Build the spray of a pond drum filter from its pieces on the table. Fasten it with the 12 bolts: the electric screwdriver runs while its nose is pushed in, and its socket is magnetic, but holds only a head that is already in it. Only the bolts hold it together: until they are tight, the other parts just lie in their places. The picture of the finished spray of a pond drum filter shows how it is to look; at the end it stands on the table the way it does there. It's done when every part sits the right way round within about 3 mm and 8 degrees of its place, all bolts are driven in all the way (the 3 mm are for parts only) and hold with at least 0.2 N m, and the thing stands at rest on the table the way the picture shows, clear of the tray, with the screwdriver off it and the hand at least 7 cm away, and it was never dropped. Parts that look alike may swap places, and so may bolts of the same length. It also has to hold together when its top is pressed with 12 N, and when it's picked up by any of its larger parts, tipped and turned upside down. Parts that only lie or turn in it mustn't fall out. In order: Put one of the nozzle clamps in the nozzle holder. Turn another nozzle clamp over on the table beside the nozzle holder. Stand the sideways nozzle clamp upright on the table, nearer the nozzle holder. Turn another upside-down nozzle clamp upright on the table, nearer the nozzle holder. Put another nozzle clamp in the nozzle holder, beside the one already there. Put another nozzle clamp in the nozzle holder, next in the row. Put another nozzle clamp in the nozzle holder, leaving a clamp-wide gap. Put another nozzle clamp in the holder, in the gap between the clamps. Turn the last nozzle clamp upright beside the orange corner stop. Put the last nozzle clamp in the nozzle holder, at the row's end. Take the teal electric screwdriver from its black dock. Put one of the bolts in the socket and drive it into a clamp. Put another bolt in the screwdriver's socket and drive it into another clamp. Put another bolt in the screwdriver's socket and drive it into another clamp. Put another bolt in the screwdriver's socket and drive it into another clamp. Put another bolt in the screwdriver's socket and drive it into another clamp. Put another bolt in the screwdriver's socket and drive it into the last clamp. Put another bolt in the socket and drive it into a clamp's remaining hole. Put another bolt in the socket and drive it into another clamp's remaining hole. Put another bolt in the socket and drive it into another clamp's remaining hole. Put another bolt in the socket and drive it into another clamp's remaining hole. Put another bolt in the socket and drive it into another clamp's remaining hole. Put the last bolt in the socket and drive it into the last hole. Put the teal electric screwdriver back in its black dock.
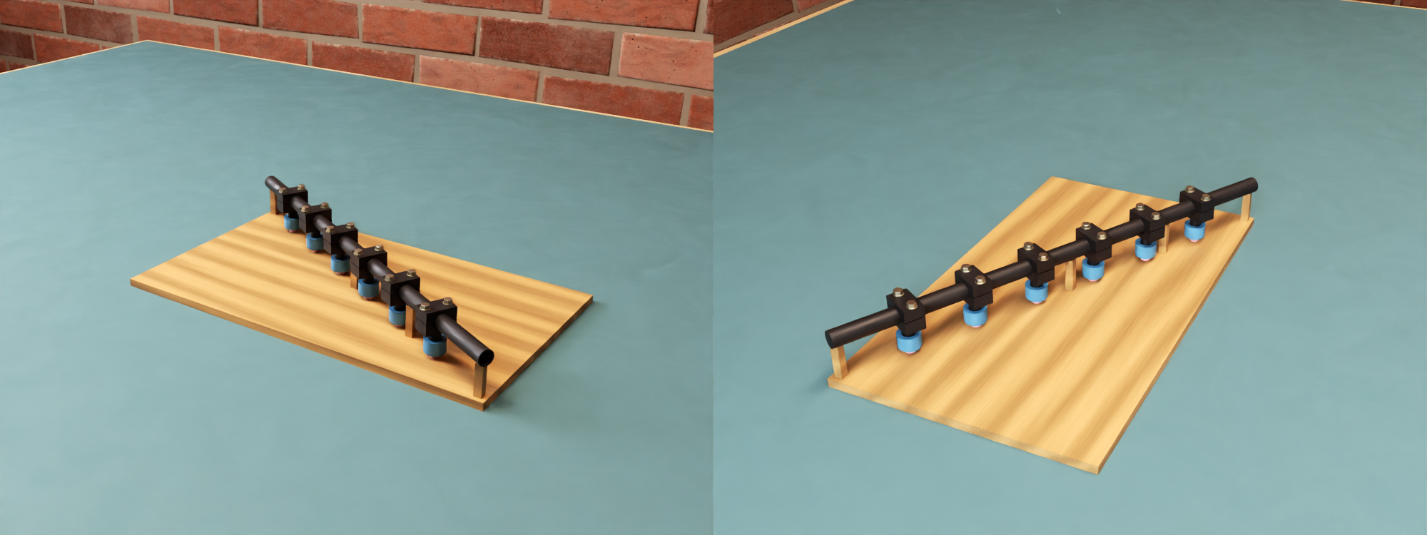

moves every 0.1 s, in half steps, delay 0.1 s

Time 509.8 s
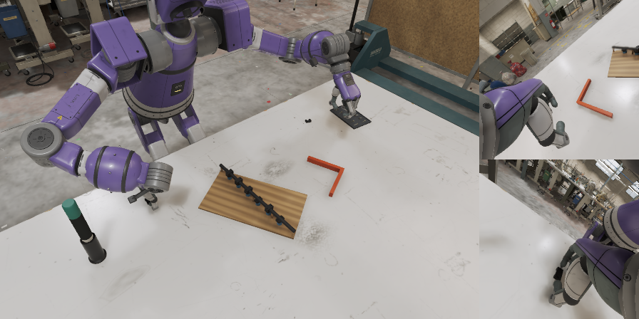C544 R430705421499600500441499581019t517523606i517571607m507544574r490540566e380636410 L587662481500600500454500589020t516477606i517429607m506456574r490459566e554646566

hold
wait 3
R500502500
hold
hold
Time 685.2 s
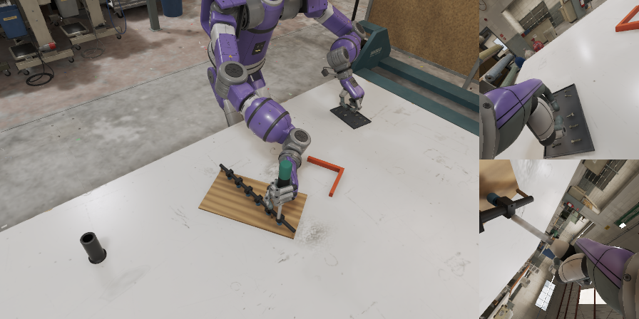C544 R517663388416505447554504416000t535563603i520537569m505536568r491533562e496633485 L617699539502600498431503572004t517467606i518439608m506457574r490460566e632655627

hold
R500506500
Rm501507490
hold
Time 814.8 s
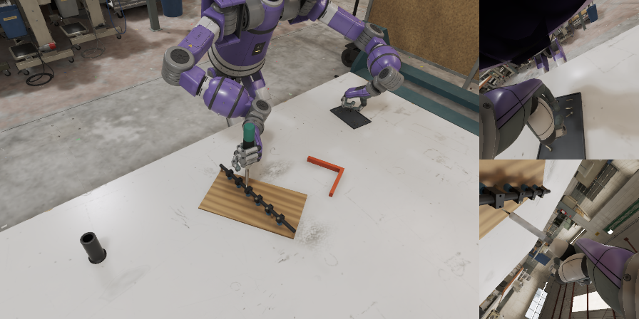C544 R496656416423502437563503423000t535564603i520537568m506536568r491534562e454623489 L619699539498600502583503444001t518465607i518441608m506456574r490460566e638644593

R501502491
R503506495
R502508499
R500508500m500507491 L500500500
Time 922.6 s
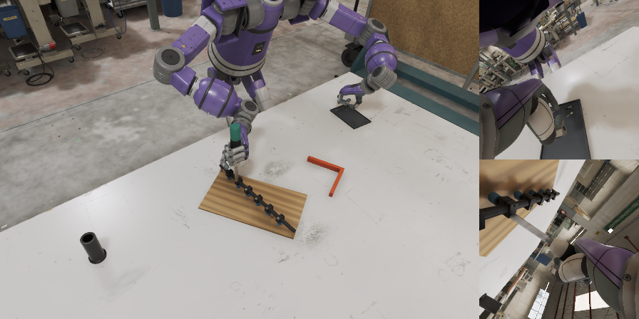C544 R487663424423504436564501423000t535564603i520537569m505536568r491533562e446625494 L616699544498600502576503435001t518465607i518440608m507457575r490460566e640640595

R523496499501500523500 L507514508
R533494498501500531500e538502480 L510518512
R541496498501500537500r499510492 L507520510
R543498497502500539500 L506520506
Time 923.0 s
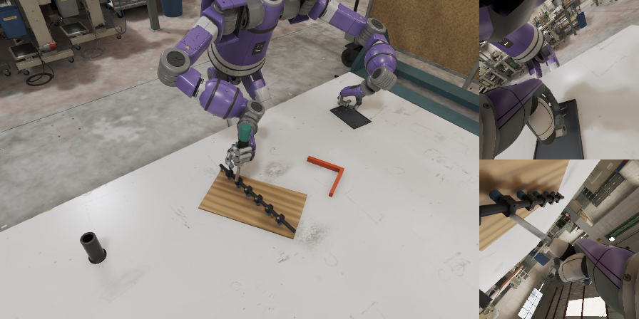C544 R492661424423493436563513423000t535564603i520537569m506536568r491534562e450626492 L617702546498600502576503435001t518465607i518440608m507457575r490460566e640641596

R541502498503500537500 L503516503
R537502499502500533500 L502510501
R527500500501500525500 L500506500
R516496499500500515500
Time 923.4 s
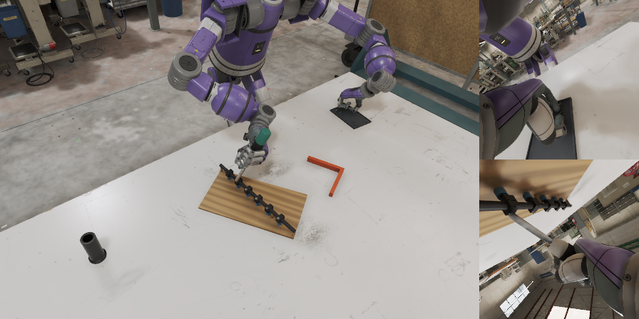C544 R501660423427475436557529424000t535564603i520537569m506536568r491533562e459627488 L618705547498600502576503435001t518465607i518440608m507457575r490460566e640642597

R512486498m500508491
R514474498
R514472498500500500500r499510493
R510478499m499507491
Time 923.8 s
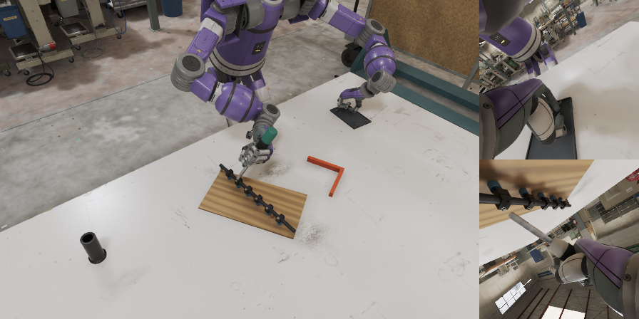C544 R504656423428472436556531423000t535564603i520537569m506536568r491534562e462627487 L618705547498600502576503435001t518465607i518440608m507457575r490460566e640642597

R506486498
R502492499 Li499500500
Rr499510492
hold
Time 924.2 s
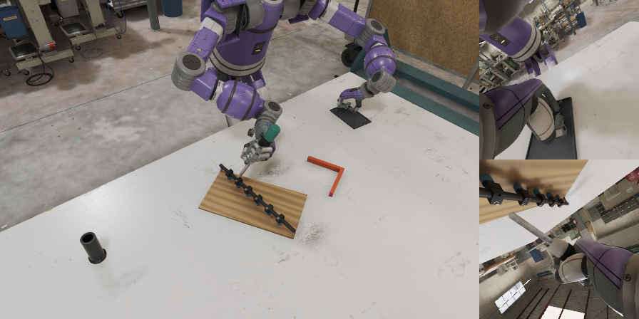C544 R505654423428472436556532423000t535564603i520537569m505536568r491534562e462626487 L618705547498600502576503435001t518465607i518440608m507457575r490460566e640642597

hold
Rm500507491
hold
L500502500
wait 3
L500502500
hold
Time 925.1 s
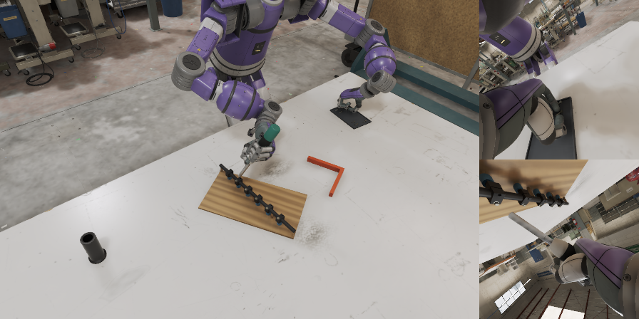C544 R505654423428472436556532423000t535564603i520537569m505536568r491534562e462626487 L618705547498600502576503435001t518465607i518441608m507457575r490460566e639642597

hold
Rm501507491r499510491 Lt499501500
hold
Le491524505
Lt500499499i500501499m500500499
L499502502t501497498i501503498m500500498r500500499
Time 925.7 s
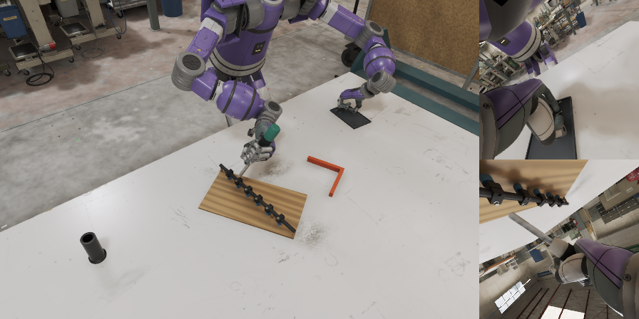C544 R505654423428472436556532423000t535564603i520537569m506536568r491533562e462626487 L618705547498600502576503435002t517466606i518441608m507457575r490460566e639644597

Lt501494498i501505498m500500497r500500497
Rm500507490 Lm500500497
L502502499t500498500i500502500m500500497r500500497
L505502496t500499500i500502500m500500497r500500497
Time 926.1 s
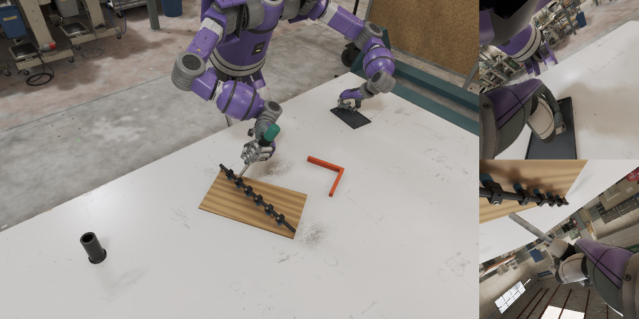C544 R505654423428472436556532423000t535564603i520537569m506536568r491533562e462626487 L618705547498600502576503435000t518460604i519445605m507457571r490460563e638645598

Rr499510492 L508504493t500498499m500500497
L510504493t500497499i500503500m500500497r500500497
Rm499507491 L510504493m500500497
L510504493m500500497r500499497
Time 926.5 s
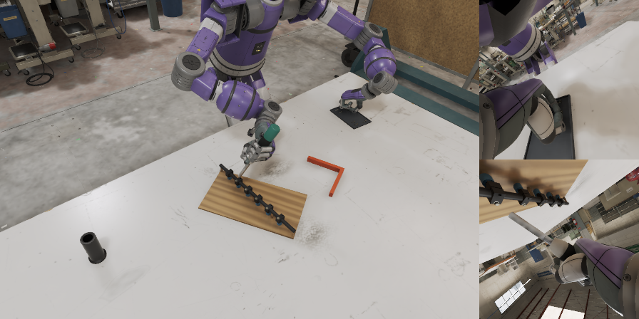C544 R505654423428472436556532423000t535564603i520537569m506536568r491533562e462626487 L619706546498600502576503435000t518460605i519446606m507457567r490460559e638645596

L508504493t500499500i500501500m500500497
Lt500501501i500499501m500499499r500499500
Lm500499503r500500503
Ri502508488 Li500500501m500500505r500500504
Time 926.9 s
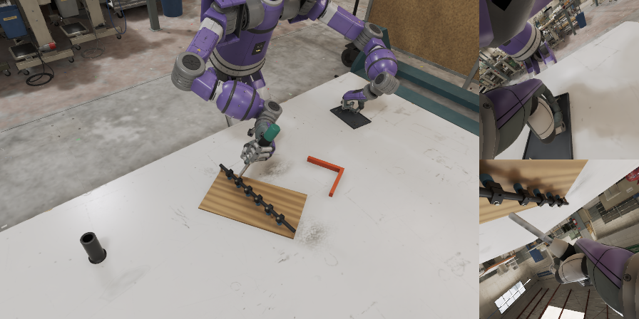C544 R505654423428472436556532423000t535564603i520537569m505536568r491533562e462626487 L620706545498600502576503435000t518460605i519446606m507456565r490458558e638645595

Rm500507491 Lt500498500i500502500m500500503
Lt500498499r499500500
Lm500500499r500500499
Lt500498499i500503499m500500498r500500498
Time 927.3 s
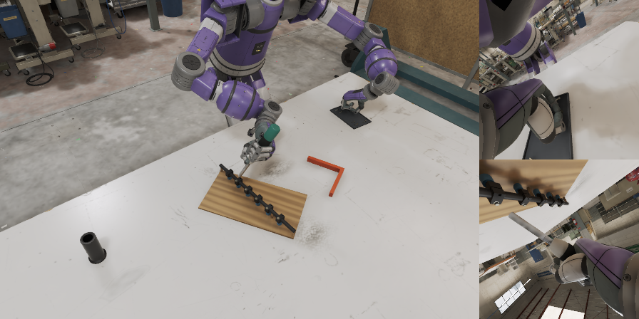C544 R505654423428472436556532423000t535564603i520537569m505536568r491533562e462626487 L620706545498600502576503435000t518460605i519446606m507456568r490459561e638645595

Lm500500497r500499498
Lr500499498
Lm500499498r500499498
L500502500
Ri501509488 L500498500
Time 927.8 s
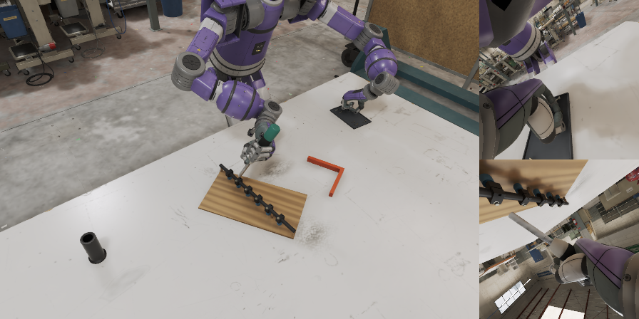C544 R505654423428472436556532423000t535564603i520537569m505536568r491533562e462626487 L620706545498600502576503435000t518460605i519446606m507456565r490458558e638645595

L500494500t500497499
L500486500
Rm501507491 L500482500t500496498i501504498m500500499r500500499
L500482500
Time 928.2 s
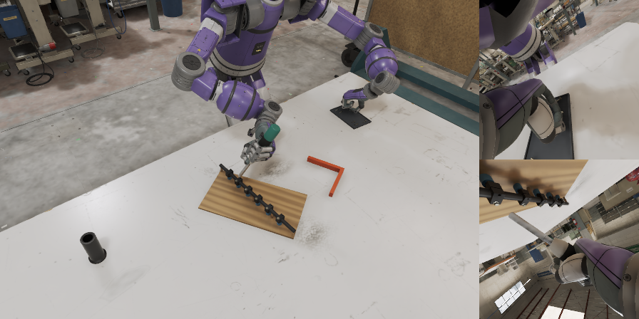C544 R505654423428472436556532423000t535564603i520537569m505536568r491533562e462626487 L620704545498600502576503435000t518459605i519446607m507455564r490457557e638645596

L500482500e506484500
Lm500500499
Rm500507491
hold
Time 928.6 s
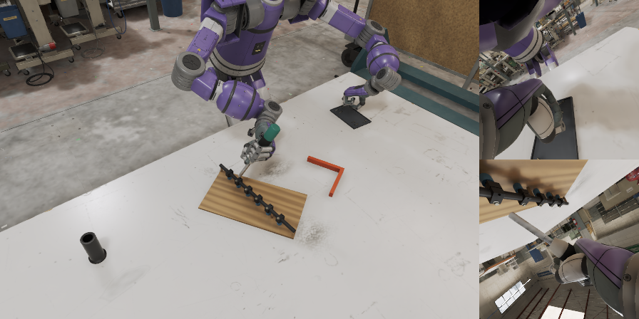C544 R505654423428472436556532423000t535564603i520537569m506536568r491533562e462626487 L620701545498600502576503435000t518459605i519447607m507455563r490457556e639642596

Lr500499499
hold
Rr499510493
Rm499507491 Lt500496499
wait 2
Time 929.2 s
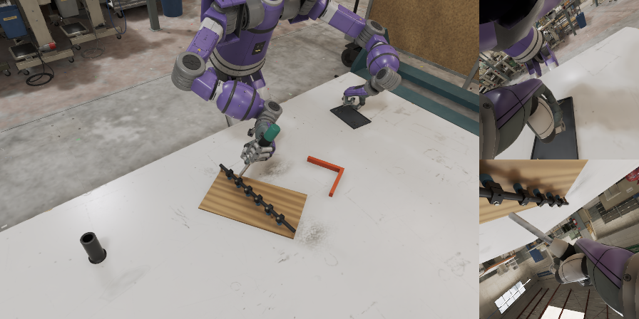C544 R505654423428472436556532423000t535564603i520537569m505536568r491534562e462626487 L620701545498600502576503435000t518459605i519446607m507455563r490456555e639642596

hold
Rr499510492
hold
Rm500507491
hold
L502496499
L502494499499502498500
L501492496497504497500
L498490494497508497500e504488493
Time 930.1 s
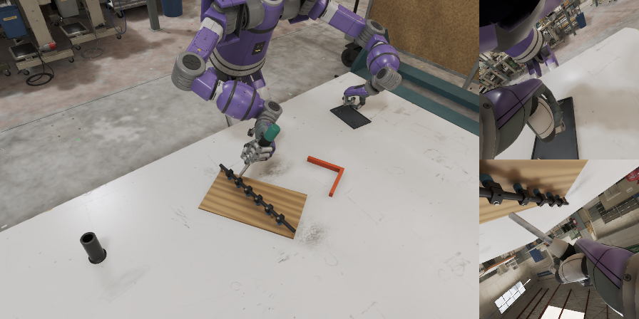C544 R505654423428472436556532423000t535564603i520537569m505536568r491534562e462626487 L621700544498600502576502435000t518459606i519446607m507455563r490456555e639642596

L499490490496512495500e507480488
L500492485493516492500t501497498i501505497
Ri501509488 L499494482491520490500
L499496482490524488500
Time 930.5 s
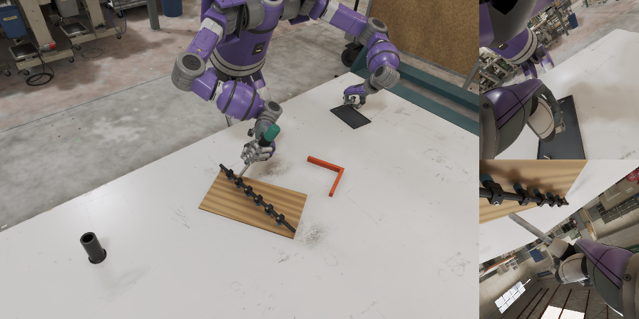C544 R505654423428472436556532423000t535564603i520537569m505536568r491534562e462626487 L621698542503600498570497429000t518459606i519446607m507455563r490456555e640639593

L498498480490524488500
Rm501507491 L498498480490524488500
R504500501501498498500 L498498480490526486500e499484482
R511502503505496496500 L500500479490526486500e502476480
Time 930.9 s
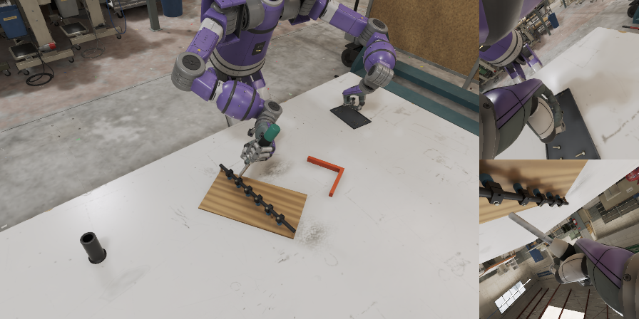C544 R505654423428472436556532423000t535564603i520537569m505536568r490534562e462626487 L621698538510599490556486418000t518459606i520447607m507455563r490456555e639638590

R520506504511494496500r500510491e507492496 L500500479490524486500
R531510507515490495500 L500500481492524488500
R547512509521486494500m500507491 L500498479490526488500
R556516512527484492500 L500500479490524488500
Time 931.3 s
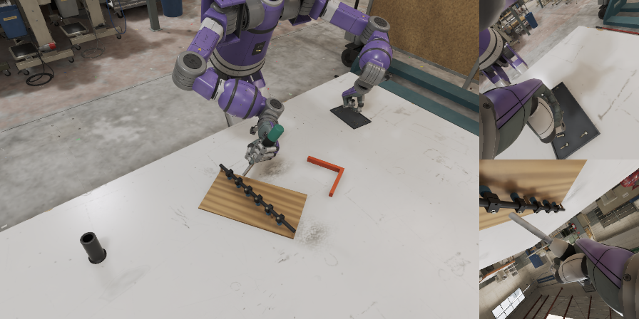C544 R509656423431477431560535428000t535564603i520537569m506536568r491533562e463625486 L621698533517597480538475411000t518459606i520447607m507455563r490456555e639635586

R562516512528482489500r499510492 L500500479490524486500
R567520513530480489500 L500500479490526486500
R564520512530480489500 L498498480490524488500
R567520513530480489500m499507491e519490494 L498500480490526488500
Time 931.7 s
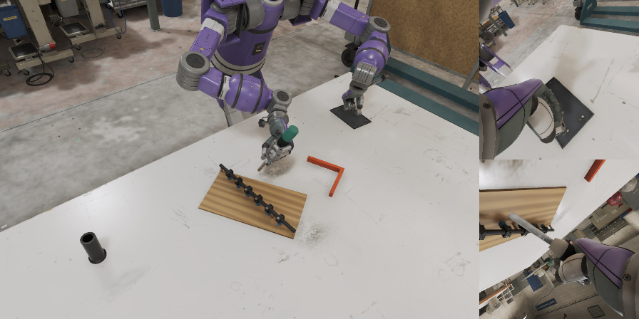C544 R522661425439496421570544444000t535564603i520537569m506536568r491533562e466625485 L621697528521593470518466408000t518459606i520447607m507455563r490456555e639635584

R566520511530480489500 L492500481490526486500
R566522511533478490500 L484498482490524486500
R566522511533478490500 L473498481490524488500
R566520511532480488500 L465498481490526488500
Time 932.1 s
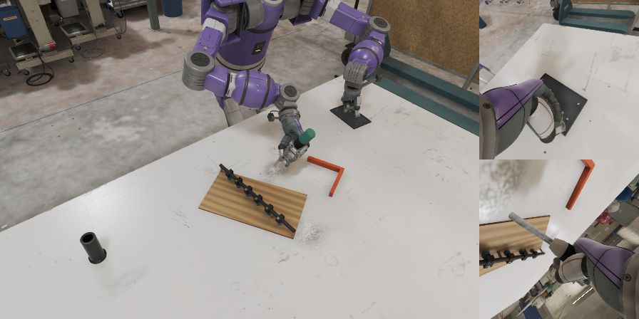C544 R536666427452517414580549465000t535564603i520537569m505536568r491534562e471624484 L619697523522589459498459409000t518459606i520447607m507455563r490456555e638634582

R565518514530480489500 L459500483490526488500
R562518519531480491500e522490495 L454498485490524486500e490498474
R560518525533480490500 L452498486490524486500
R560520532532478488500r498510492 L447498485490526488500
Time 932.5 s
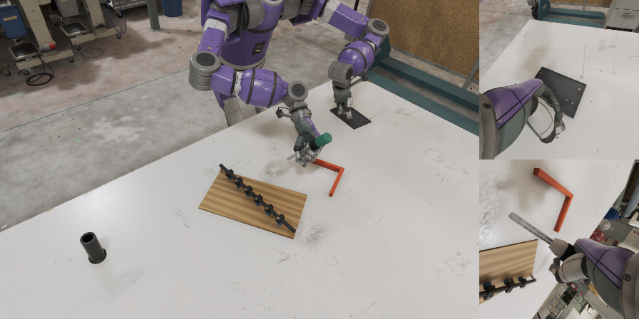C544 R551672430466539414587548488000t535564603i520537569m505536568r491534562e476623483 L611697519522583449478453414000t518459606i520447607m507455563r490456555e636634578

R560520540530478489500 L449498484490526488500
R556522548533480490500 L449498484490526488500
R556522552533480490500m501507491r499510492 L452498486490524488500
R553522551531480491500 L450498486490524488500
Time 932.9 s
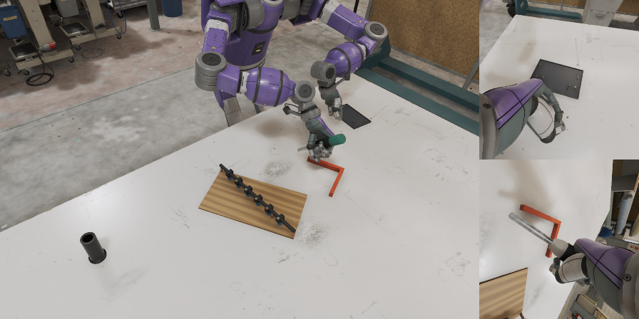C544 R564677438482559422590542511000t535564603i520537569m505536568r490534562e480623482 L600696515518577439458450424000t518459606i520447607m507455563r490456555e632635571

R554522554530480489500e525502499 L449498484490526488500
R554522553530480489500 L449498482490526488500e474496462
R556522552533480490500 L450498482488524487500e472484456
R553522551533480490500 L451498484488524487500
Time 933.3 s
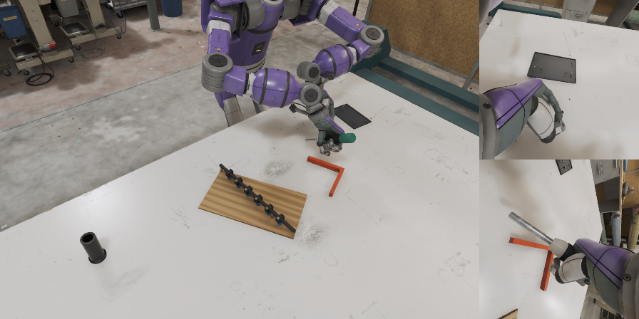C544 R576683450497576434590531532000t535564603i520537569m506536568r490534562e485625482 L589695512513571431441450437000t518459606i520447607m507455563r490456555e627636564

R555520550530480489500 L454498485490524488500
R553522551531480491500r500510492 L455500484493524490500
R551522549529480491500m500507490 L460504485493522490500
R546522547527482492500 L467508489493518492500
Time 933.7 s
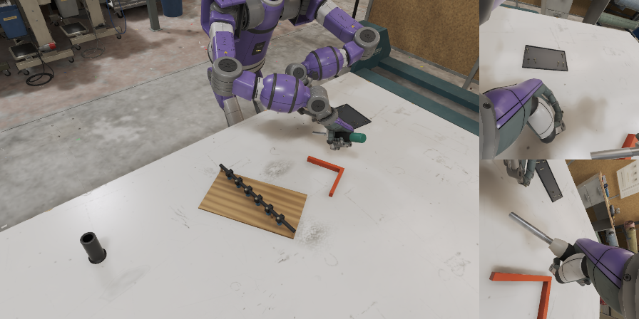C544 R589688461511588454585516550000t535564603i520537569m506536568r490534562e493629483 L579695508506565424426451453000t518459606i520447607m507455563r490456555e621635557

R534522542521486494500 L477512494494512494500
R522524539517490495500 L484514496497508497500
R507520529511494496500r499510492 L491512499
R499516523 L496508499
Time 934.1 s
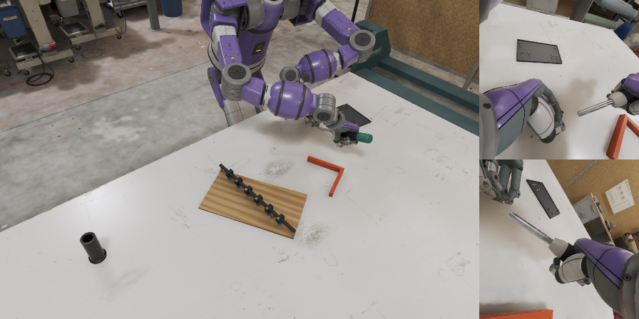C544 R597694471519593470580503560000t535564603i520537569m506536568r491534562e499635486 L573697506501561421420453463000t518459606i520447607m507455563r490456555e617636554

R494512514m499507491 L500504500
R495508510 Lt501497499
R497504505
R499500502
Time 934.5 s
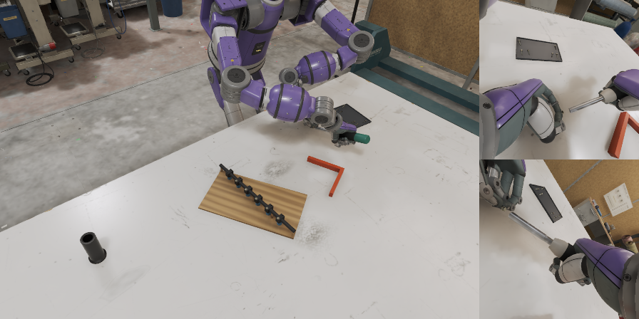C544 R596697474521594472579501561000t535564603i520537569m505536568r491534562e499638486 L573698506501562421420453463000t518459606i520447607m507455563r490456555e616637554

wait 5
Rm500507491
hold
hold
hold
hold
Rm501507490
hold
hold
hold
hold
Ri502508488
Rm500507491
Rr498510492
hold
hold
Rm499507491
hold
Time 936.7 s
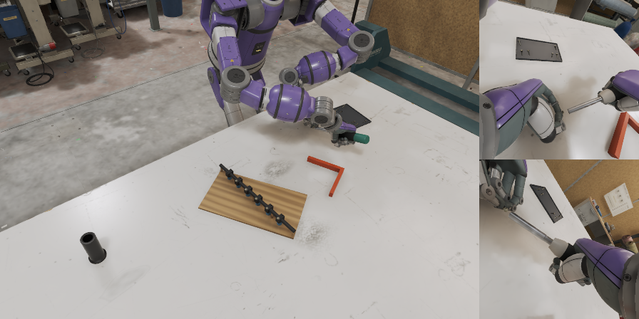C544 R596697474521594472579501561000t535564603i520537569m505536568r491534562e498638486 L573698506501562421420453463000t519460606i520447607m507455563r490456555e616637554

hold
Rr500510492
Ri501509488
hold
hold
Rm500507491
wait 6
Rr499510493
Rm501507491
hold
Rr499510492
hold
hold
Rm500507490
hold
hold
hold
Rm499507490
hold
hold
hold
hold
L501500498t500498499i500504497
L503498491
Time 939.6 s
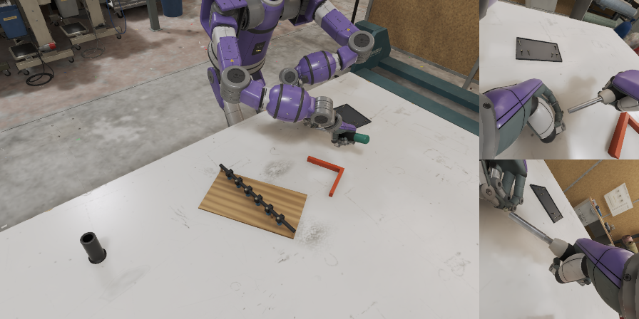C544 R596697474521594472579501561000t535564603i520537569m505536568r491534562e498638486 L573698506501562421420453463000t519460606i520447607m507455563r490456555e616637554

L505494488i500503498r500501501
Rm500507490 L504494493m500500501
L505496494r500501502
L503496497t500499499i501502498m500500502
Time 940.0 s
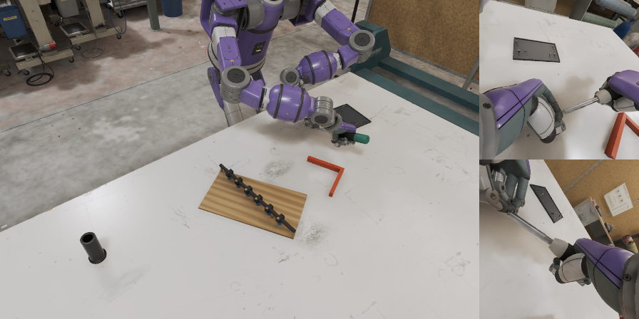C544 R596697474521594472579501561000t535564603i520537569m505536568r491534562e498638486 L574697504501562421420453463000t519460606i519447607m507455563r490457556e616636553

hold
Lr500500501
L499500498t500498499i500502499
Lt499497499i499500501m499501501
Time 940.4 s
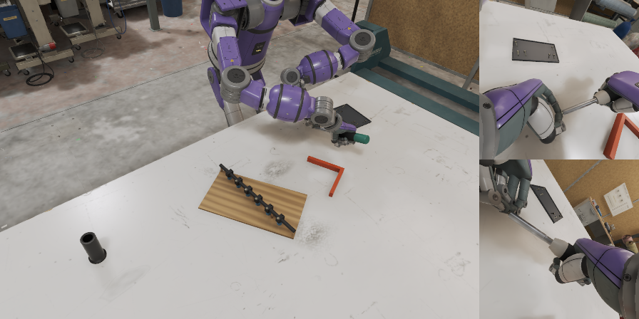C544 R596697474520594472579501561000t535564603i520537569m505536568r491534562e498638486 L574697504501562421420453463000t518460606i520448605m507455565r490458558e617635554

R500498500500498500500i501509488m501507490r499510491
L500500500502502501500t500498499m500500501
L500500500507504504500t500498499i500501500
Rr499510492 L500498500512506507500
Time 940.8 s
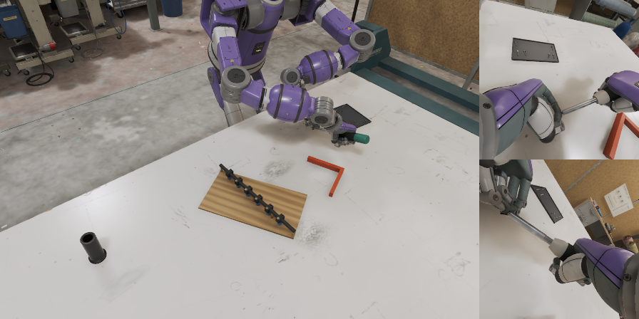C544 R596697474521594472579501562000t535564603i520537569m506536568r491533562e499638486 L574697504500562422420453463000t517459606i519448606m506456566r490458558e617635554

L502496501515508508500
Rm500507491 L502496501517510507500
L500500500514508506500
L500500500
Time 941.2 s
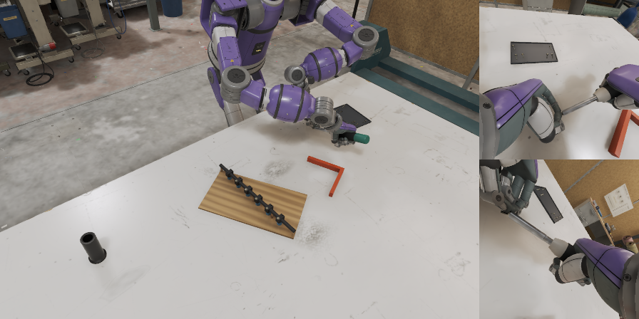C544 R596697474521594472578501562000t535564603i520537569m506536568r491533562e499638486 L574697504493570429420453462000t517459605i519448607m507456566r490458558e620632555

L500500500
L500498500
L500500500
Rm499507491 Lt500498499i500502499r500501501
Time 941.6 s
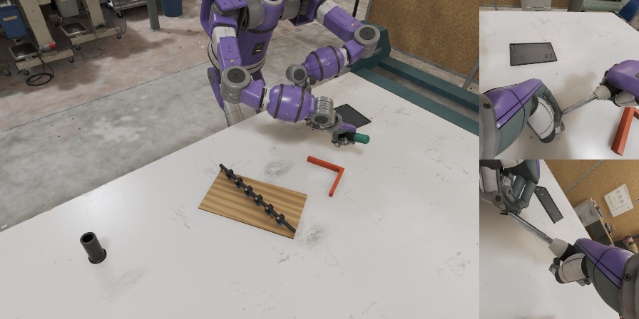C544 R596697474521594472578501562000t535564603i520537569m506536568r491533562e499638486 L574697504491572431420453462000t517459605i519448607m507456566r490458558e620632555

L501498498505502503500t501495497i501504498m500500499r500501500
L503494495508502506500t501494497i501505498m500500498r500500499
L505494494507502504500r500499498
R500498500 L500500500500500500500m500499498r500499498
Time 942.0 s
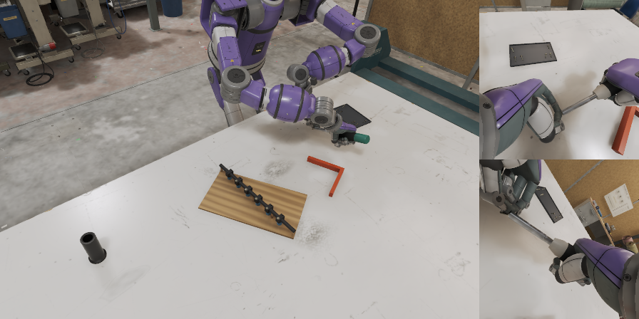C544 R596697474521594472579501562000t535564603i520537569m505536568r491533562e499638486 L574696504489574433421453462000t517458605i520448607m507456565r490458558e621631555

Rm500507491 Lt501494497
Lr500499499
hold
Li501505497
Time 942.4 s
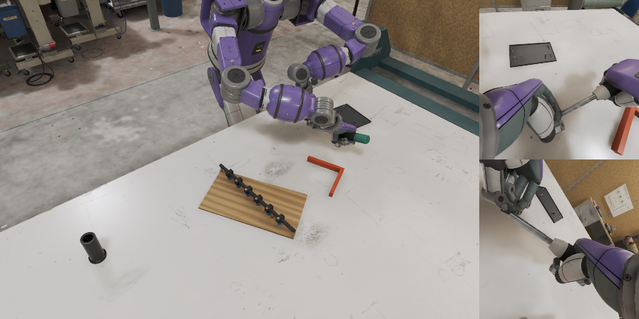C544 R596697474521594472578501562000t535564603i520537569m505536568r490533562e499638486 L574696504489573433421453461000t517458606i519448607m507455563r490457556e621631555

L500498500
hold
L500502500
Rm501507491 L499504502t501495497
L495506506i501504498
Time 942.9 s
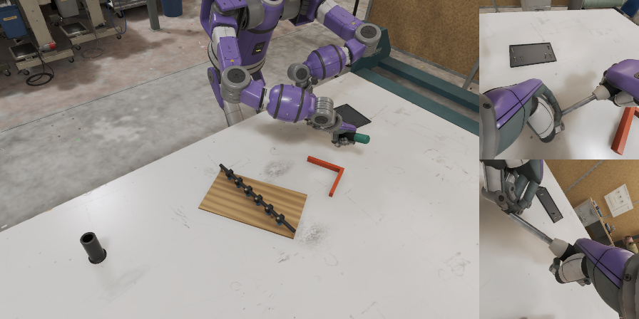C544 R596697474521594472578501562000t535564603i520537569m505536568r490533562e499638486 L574696504489574433421453462000t518458606i520448607m507455563r490457556e621631555

L494508506i500504498
Rr499510493 L492508509
L493506511
Rm500507491 L493504511
